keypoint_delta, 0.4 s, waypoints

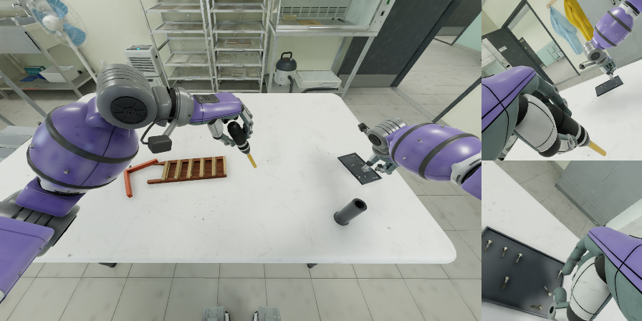R 506 504 367, -7 100 -7, 99 8 9, 11, tips 17 28 106, 18 65 107, 6 44 74, -10 40 66. L -3 255 289, 35 92 20, -80 40 -44, 22, tips 16 -25 125, 24 -62 125, 6 -61 126, -10 -43 56. Base. Head 0 50. Camera 1307, 0 77 64, 100 0 0

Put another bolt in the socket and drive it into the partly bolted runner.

R505502504490496485493501506t500500500i500500500m500500500r500500500 L500499500512495506488507493t501478494i498509497m499511495r500500500
